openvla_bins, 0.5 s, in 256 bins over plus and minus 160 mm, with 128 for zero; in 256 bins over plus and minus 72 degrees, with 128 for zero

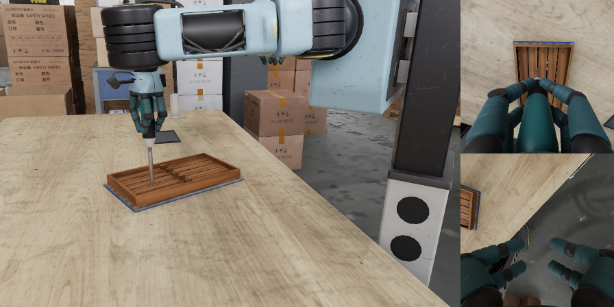R 141 -289 1269, -1 95 32, 50 -27 82, 30, tips 19 -23 109, 19 23 109, -19 23 109, -19 -23 109. L -197 -65 923, -1 95 31, -63 -25 74, 5, tips 19 11 130, 19 -10 131, -19 -8 130, -19 8 130. Base. Camera 411, 2 -95 -32

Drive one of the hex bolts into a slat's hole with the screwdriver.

128 128 128 128 128 128 69 128 128 128 128 128 128 128 128 128 128 128 128 128 131 129 128 128 128 0 128 128 128 128 128 128 128 128 128 128 128 128 128 128 128
